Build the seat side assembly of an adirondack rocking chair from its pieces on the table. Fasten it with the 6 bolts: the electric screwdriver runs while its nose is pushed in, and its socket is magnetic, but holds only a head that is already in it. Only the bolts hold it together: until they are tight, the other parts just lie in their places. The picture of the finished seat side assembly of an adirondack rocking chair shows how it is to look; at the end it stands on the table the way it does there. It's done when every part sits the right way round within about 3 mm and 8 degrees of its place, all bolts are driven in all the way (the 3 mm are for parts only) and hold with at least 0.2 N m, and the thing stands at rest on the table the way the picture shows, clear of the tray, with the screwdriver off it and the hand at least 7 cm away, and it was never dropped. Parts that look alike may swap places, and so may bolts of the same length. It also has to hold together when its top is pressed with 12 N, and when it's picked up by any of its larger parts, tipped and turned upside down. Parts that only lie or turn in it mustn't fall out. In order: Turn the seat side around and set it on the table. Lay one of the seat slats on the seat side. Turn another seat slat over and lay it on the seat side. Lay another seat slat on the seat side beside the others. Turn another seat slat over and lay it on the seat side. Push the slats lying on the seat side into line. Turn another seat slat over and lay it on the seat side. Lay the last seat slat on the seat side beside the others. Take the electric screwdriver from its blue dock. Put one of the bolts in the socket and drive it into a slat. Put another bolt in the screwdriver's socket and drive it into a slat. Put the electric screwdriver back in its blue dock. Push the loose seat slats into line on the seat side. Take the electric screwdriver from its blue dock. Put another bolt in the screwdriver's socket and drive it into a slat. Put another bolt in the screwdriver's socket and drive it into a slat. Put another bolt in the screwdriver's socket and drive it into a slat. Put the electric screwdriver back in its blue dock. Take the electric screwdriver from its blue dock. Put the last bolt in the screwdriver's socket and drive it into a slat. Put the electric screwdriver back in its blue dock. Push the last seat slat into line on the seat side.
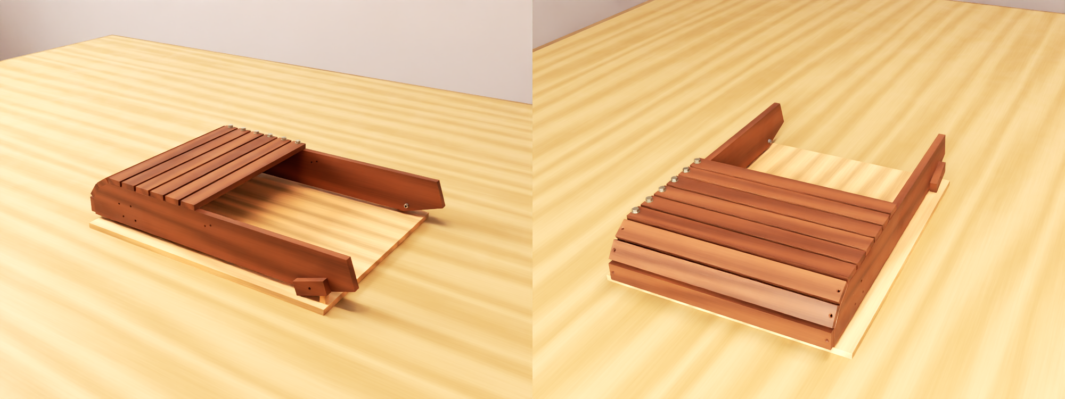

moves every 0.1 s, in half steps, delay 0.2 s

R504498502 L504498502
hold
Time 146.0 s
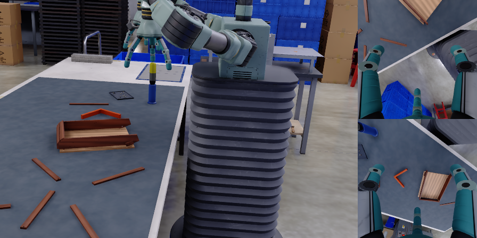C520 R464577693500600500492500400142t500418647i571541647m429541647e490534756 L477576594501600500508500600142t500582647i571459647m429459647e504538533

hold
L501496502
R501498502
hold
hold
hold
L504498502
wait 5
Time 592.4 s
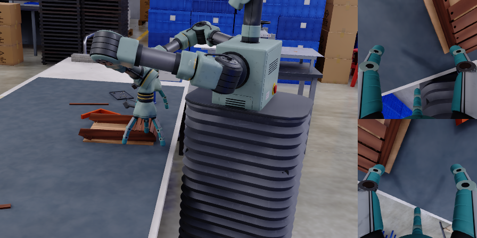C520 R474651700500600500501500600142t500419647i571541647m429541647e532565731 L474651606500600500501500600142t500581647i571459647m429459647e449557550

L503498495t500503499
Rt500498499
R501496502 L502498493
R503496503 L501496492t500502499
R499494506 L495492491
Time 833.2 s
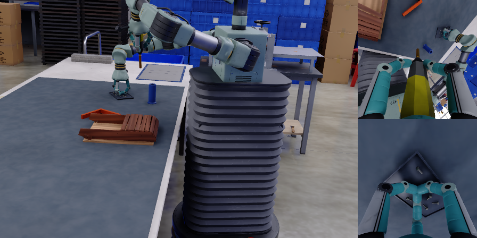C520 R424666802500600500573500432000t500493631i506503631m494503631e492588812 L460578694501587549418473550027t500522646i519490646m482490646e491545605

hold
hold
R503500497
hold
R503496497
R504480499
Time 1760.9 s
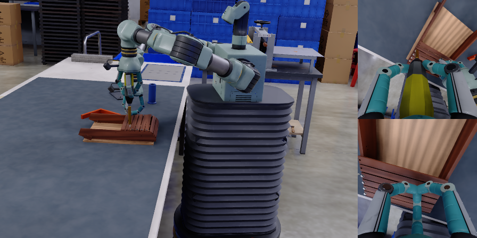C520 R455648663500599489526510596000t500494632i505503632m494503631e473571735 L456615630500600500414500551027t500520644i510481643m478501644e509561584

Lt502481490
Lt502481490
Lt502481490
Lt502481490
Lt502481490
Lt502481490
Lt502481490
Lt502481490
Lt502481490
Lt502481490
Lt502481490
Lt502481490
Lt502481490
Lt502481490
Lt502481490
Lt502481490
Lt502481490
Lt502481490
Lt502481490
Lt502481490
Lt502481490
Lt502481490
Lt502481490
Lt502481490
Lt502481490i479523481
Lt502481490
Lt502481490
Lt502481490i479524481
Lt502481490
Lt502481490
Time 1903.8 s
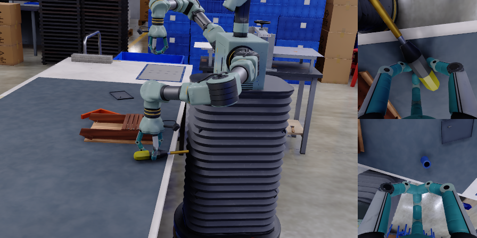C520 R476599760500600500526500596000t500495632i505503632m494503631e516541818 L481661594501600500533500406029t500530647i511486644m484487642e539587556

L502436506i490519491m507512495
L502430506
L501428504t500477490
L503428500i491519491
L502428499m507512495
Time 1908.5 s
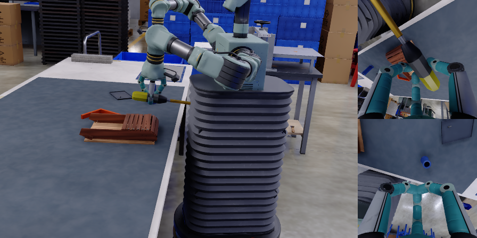C520 R476599760500600500526500596000t500495632i505503632m494503631e516541818 L479608605490593536492536407027t500530647i510487643m487488642e546574555

L495486538537538537500
L493484536536538538500i492519491m505511496
L492484538534534539500
L492484538534534542500m504510496
L492486538534530545500i488513490m506508495
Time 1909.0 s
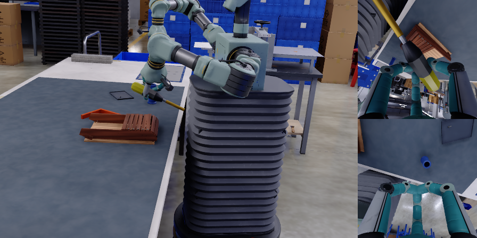C520 R476599760500600500526500596000t500495632i505503632m494503631e516541818 L477605612483577561459551425026t500531647i510488643m487488641e551579553

L495486538533530548500
L496486537533526548500i488513491
L496484539532524549500m506509496
L496486539533522550500
L494486541532520552500
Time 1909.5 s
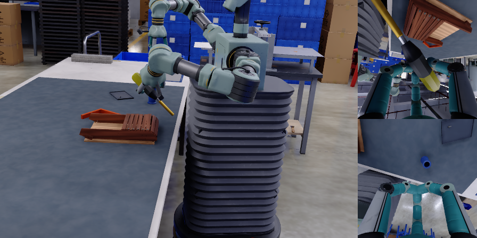C520 R476599760500600500526500596000t500495632i505503632m494503631e516541818 L475602620478555581429548448026t500531647i509487642m488488641e554583552

L496488539530518553500i490514492
L497486541531514554500e498520501
L497488541531512554500
L497488541531508554500
L496490537527506550500
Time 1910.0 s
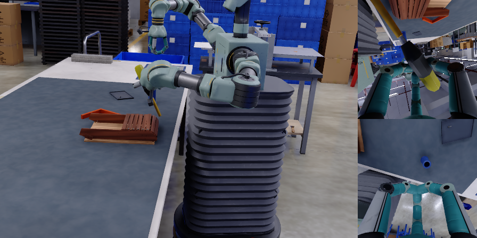C520 R476599760500600500526500596000t500495632i505503632m494503631e516541818 L473600628475527593410528467026t500531647i509487642m488488641e555587552

L495492532524504545500
L496492524518502535500i490515492
L498494520513500526500
hold
hold
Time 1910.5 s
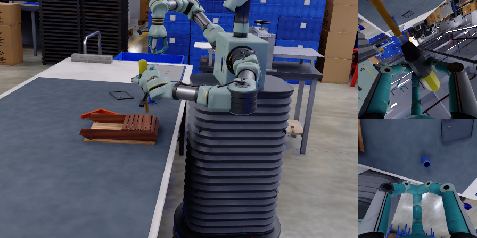C520 R476599760500600500526500596000t500495632i505503632m494503631e516541818 L472598635473503596404504473026t500530647i509487642m488488641e553593553

hold
hold
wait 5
B500499500
B500494499
B499486497
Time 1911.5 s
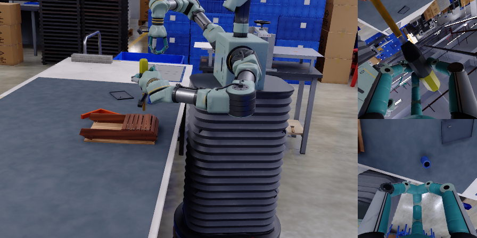C520 R476599760500600500526500596000t500495632i505503632m494503631e516541818 L472597636473500596404501473026t500530647i509487642m488487641e553594553

Li491516492 B498476495
B496466493
B496457491
B495449489
B495442488
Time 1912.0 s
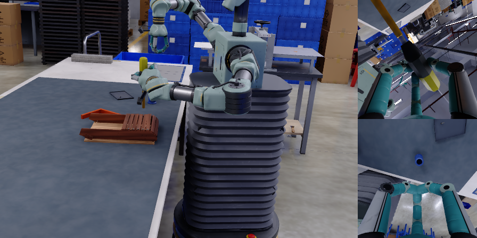C520 R477599775500600500528500596000t500495632i505503632m494503631e519541833 L471598650474500597403501474026t500530647i509487642m488487641e550594566

B494436486
B493432485
L503494503 B493428484
B493425485
B493423484
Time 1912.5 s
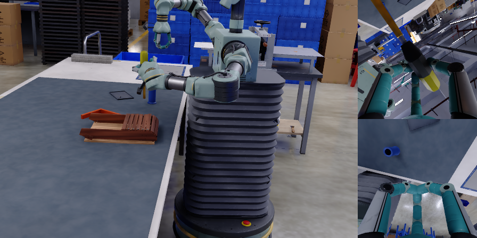C520 R481599811500600500533500594000t500495632i505503632m494503631e525541867 L469598688479500598402501479026t500530647i509487642m488487641e544594600

B492424484
B492425484
B493428485
B493432485
B494437486
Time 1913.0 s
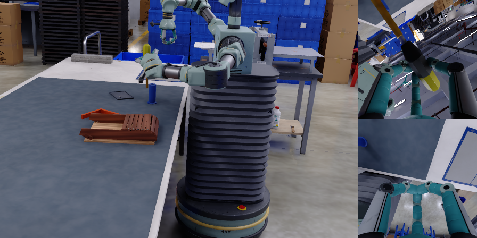C520 R488599855500600500538501593000t500495632i505503632m494503631e535541907 L469597731485500599401500485026t500530647i509487642m488487641e540594639

B494443488
B495450490
B496458491
B497467493
L501498494 B498476495
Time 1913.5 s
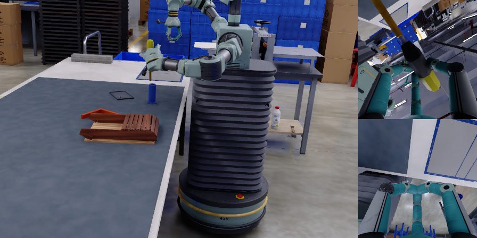C520 R494599886499600499542501591000t500495632i505503632m494503631e544541936 L470597764489500599401500489026t500530647i509487642m488487641e537594668

B499486497
hold
hold
hold
Li491517492m506510495
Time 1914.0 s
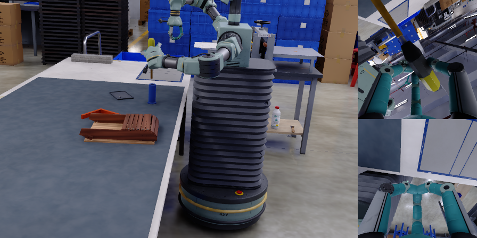C520 R496599893500600500543501591000t500495632i505503632m494503631e546541943 L471597771490500599401501490026t500530647i509487642m488487641e537594675

hold
hold
hold
hold
hold
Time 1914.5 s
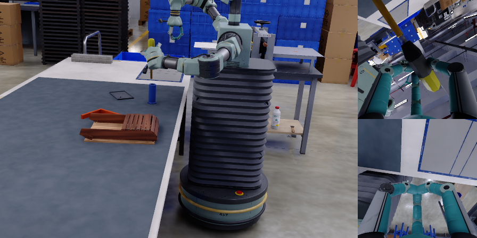C520 R496599893500600500542500591000t500495632i505503632m494503631e546541943 L471597771490500599401501490026t500530647i509487643m488488641e537594675

hold
Lm506510496
hold
hold
hold
hold
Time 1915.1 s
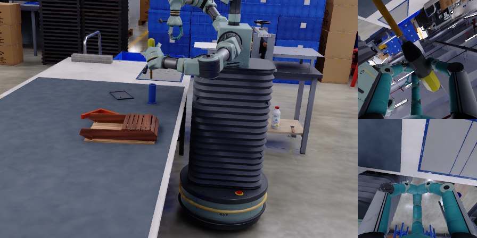C520 R496599893500600500542500591000t500495632i505503632m494503631e546541943 L471597771490500599401501490026t500530647i509487643m488488641e537594675

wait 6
Li491517491
hold
hold
Li489514491m505509496
hold
hold
Lm506509496
hold
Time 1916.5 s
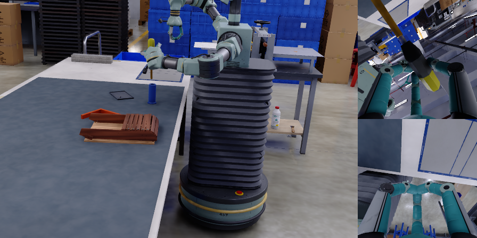C520 R496599893500600500542500591000t500495632i505503632m494503631e546541943 L471597771490500599401501490026t500530647i508487642m488487641e537594675

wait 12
Li490515492
hold
hold
hold
Lm506510495
hold
hold
hold
hold
hold
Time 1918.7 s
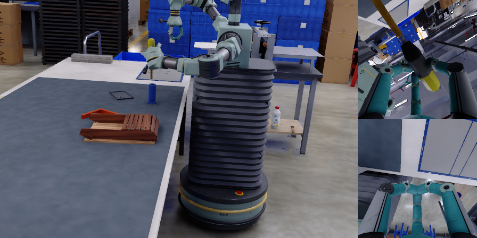C520 R496599893500600500542500591000t500495632i505503632m494503631e546541943 L471597771490500599401501490026t500530647i509487642m488487641e537594675

hold
hold
Lt500477491
hold
hold
hold
hold
Li490516492
hold
hold
Li490516491
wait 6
R503498497500502500500i479488477
R503502487500508500500t500506492i488493487m512493487
R505506471500518500500t500490499i506504498m495503498
R507516448500534500500t500482501i518511501m483510501
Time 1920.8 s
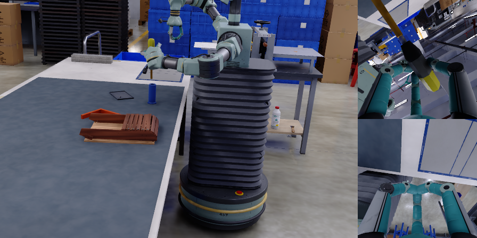C520 R496599892500600500543500590000t500495632i505503632m494503631e545541943 L471597771490500599401501490026t500530647i509487643m488487641e537594675

R511524422500550500500t500481502i519512502m482511502
R514532396500566500500t500485502i515509503m486509503
R517538375500578500500
R519540364498584501500t500497501e402480420
R518542360498588501500t500499500
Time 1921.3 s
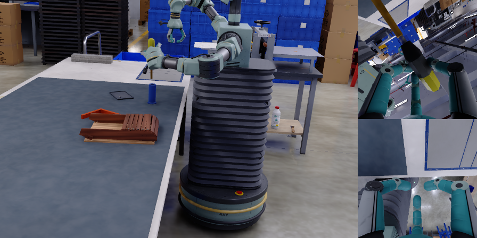C520 R497603880499600500566500575036t500474632i522513632m477513632e535539936 L471597771490500599401501490026t500530647i509487643m488487641e537594675

R516542361498590501500
R517544362497590500500
R516544361497590500500
R514546362498590501500
R512544359498590501500e412510360 Li491517491
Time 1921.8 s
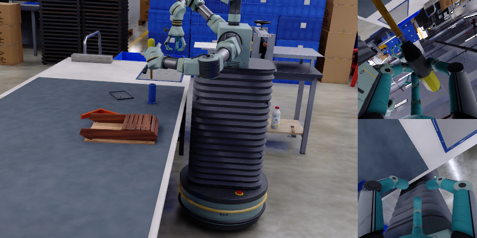C520 R500611852499600501597500525039t500472632i524514633m476514632e515536916 L471597771490500599401501490026t500530647i508487643m488487641e537594675

R512546359498590501500
R513546361498590501500
R514546362498590501500m499500500 Lm506509496
R513542363498590501500
R513538366497588500500
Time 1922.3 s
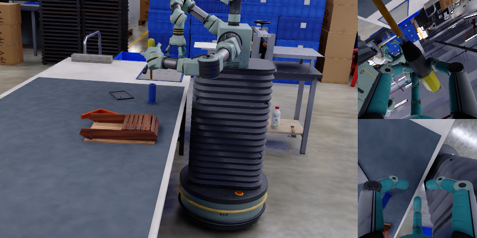C520 R502621824499600501594501466039t500472632i524514633m476514632e499539887 L471597770490500599401501490026t500530647i509487643m489487641e537594675

R510536376498580501500
R510532392498570501500
R509526416498554501500
R508516440498540501500
R505508468
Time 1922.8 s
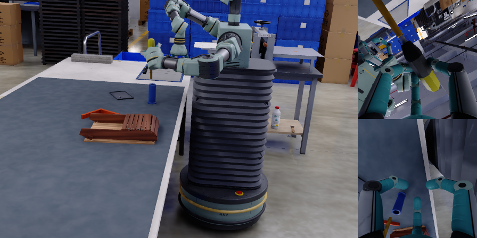C520 R504629799500600501562501422040t500472632i524514633m476514632e494545862 L471597770490500599401501490026t500530647i509487643m489487641e537594675

R504502486
hold
hold
hold
hold
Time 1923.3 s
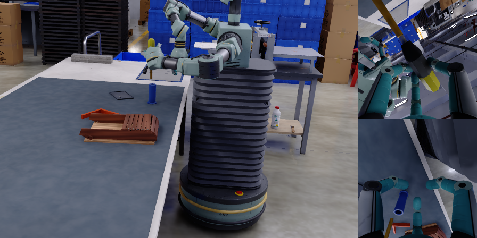C520 R505631793499600501551501414040t500472632i524514633m476514632e494547858 L471597771490500599401501490026t500530647i509487643m489487641e537594675

hold
hold
hold
hold
hold
hold
hold
hold
Lm505510496
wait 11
R497498505500496500500
R489496512500490500500
R474496521499478498500
R457496532499462498500
R437498543499446498500
R419500553498430501500
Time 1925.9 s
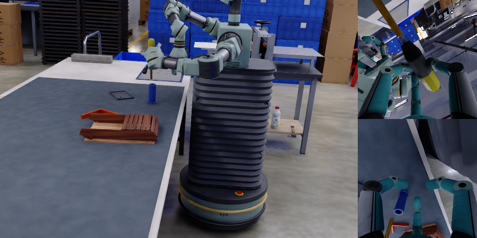C520 R502630795500600501557501418040t500472632i524514633m476514632e493547861 L471597770490500599401501490026t500530647i509487643m488487641e537594675

R409498559498418501500
R403496561498410501500
R407492560500414500500
R413492555500422500500
R430492547500438500500
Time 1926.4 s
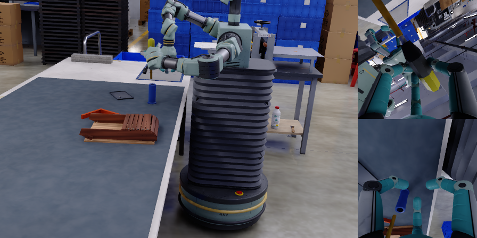C520 R486630804500600500589500455040t500472632i524514633m476514632e493548872 L471597771490500599401501490026t500530647i509487643m488487641e537594675

R448494534500452500500
R468496524500468500500 Li491517491
R484496513
hold
hold
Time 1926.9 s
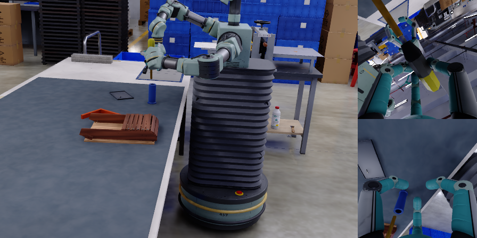C520 R473630812501600500600499490040t500472632i524514633m476514632e493549876 L471597771490500599401501490026t500530647i509487643m488487641e537594675

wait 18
Li491518491
hold
hold
Li489514491m505509496
hold
hold
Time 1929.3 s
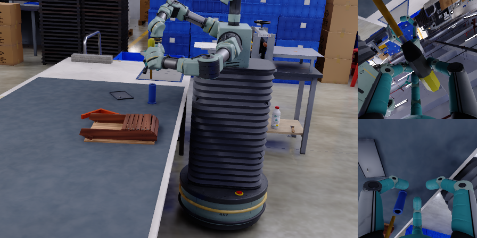C520 R473630812501600500600499492040t500472632i524514633m476514632e493549876 L471597771490500599401501490026t500530647i509487643m489487641e537594675

hold
hold
Lm506509496
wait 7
Li490515492
hold
hold
hold
hold
Li490516491
hold
hold
hold
hold
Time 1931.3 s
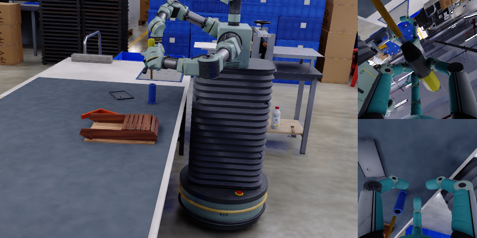C520 R473630812501600500600499492040t500472632i524514633m476514632e493549876 L471597771490500599401501490026t500530647i508487643m488487641e537594675

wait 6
Li491516491m506509495
hold
hold
Li491516492m506509496
hold
hold
hold
hold
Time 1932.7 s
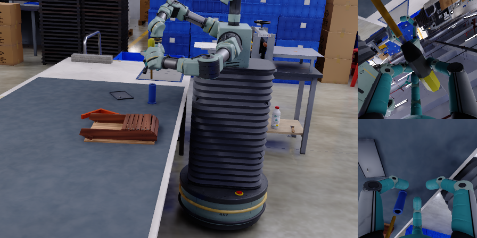C520 R473630812501600500600499492040t500472632i524514633m476514632e493549876 L471597771490500599401501490026t500530647i508487642m489487641e537594675

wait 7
L504498502498500501500
L506502501497500500500
L507508499494500499500
L510512500493500501500
L510516500491500502500
L511516501491500502500
L508514501493500501500
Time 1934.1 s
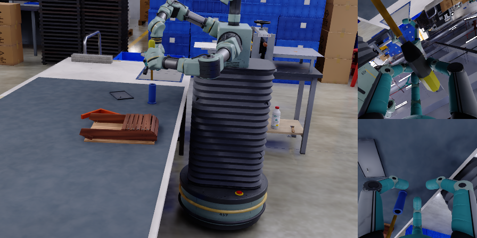C520 R473630812501600500600499492040t500472632i524514633m476514632e493549876 L471600770490503599401500490026t500530647i508487642m489487641e538593675

L507508502494500499500
hold
hold
Li491517492
hold
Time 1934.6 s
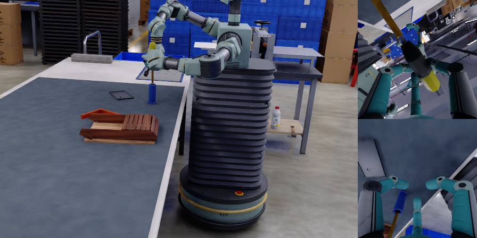C520 R473630812501600500600499492040t500472632i524514633m476514632e493549876 L472602770490507599401500490026t500530647i508487642m489487641e538593674

hold
hold
Li489514491m505510496
hold
hold
hold
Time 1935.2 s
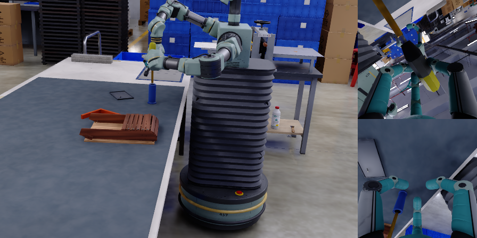C520 R473630812501600500600499492040t500472632i524514633m476514632e493549876 L472602770490507599401500490026t500530647i508487643m489487641e538593674

L504498502
L504500502
L504502502
L503506500
L503508500i490515492
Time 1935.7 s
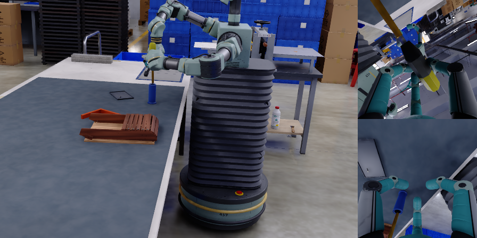C520 R473630812501600500600499492040t500472632i524514633m476514632e493549876 L472603770490507599401500490026t500530647i508487642m489487641e538593674

L504510502
L504510502
L506512501
L504512502
L504512502
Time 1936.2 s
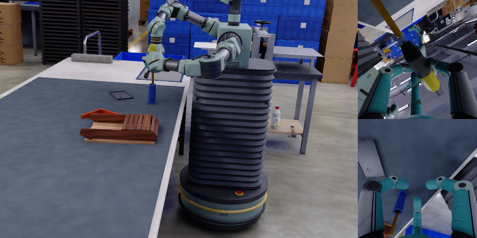C520 R473630812501600500600499492040t500472632i524514633m476514632e493549876 L473605770490507599401500490026t500530647i508487642m489487641e539594674

L504510502
L504510502m506509496
L504510502
L503510503
hold
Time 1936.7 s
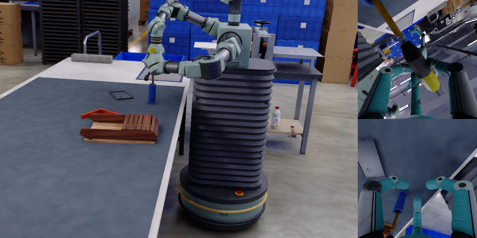C520 R473630812501600500600499492040t500472632i524514633m476514632e493549876 L473608770490507599401500489026t500530647i508487643m489487641e539595675

L503502503
hold
hold
hold
hold
hold
